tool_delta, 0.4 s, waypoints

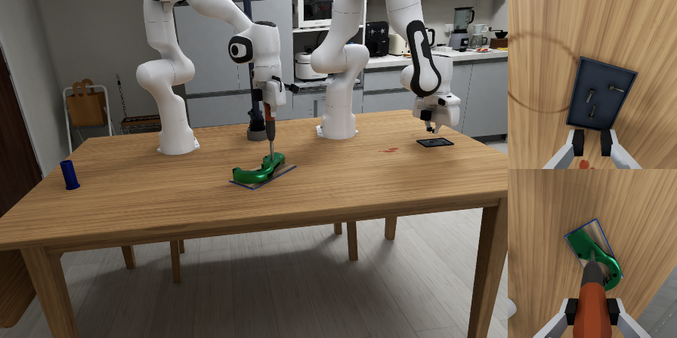R 35 301 1222, 1 100 0, 34 0 -94, 30. L 682 460 1399, 0 100 -1, 35 -1 -94, 18. Camera 519, -3 38 92, 100 7 0

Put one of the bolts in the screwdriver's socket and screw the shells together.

R499500506499500500470 L500500500
